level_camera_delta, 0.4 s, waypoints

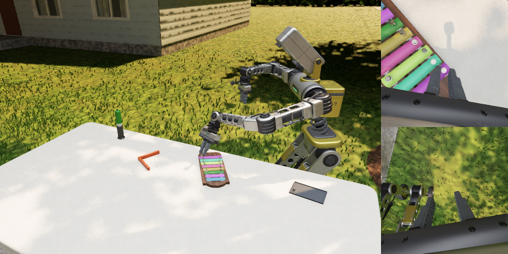R 359 681 1839, -1 100 0, -25 0 97, 40. L 53 784 1322, -40 86 -31, -65 -4 76, 16. Base. Camera 835, -1 43 90, 100 2 0

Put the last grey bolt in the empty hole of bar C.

L624491415536497471500 B500500500
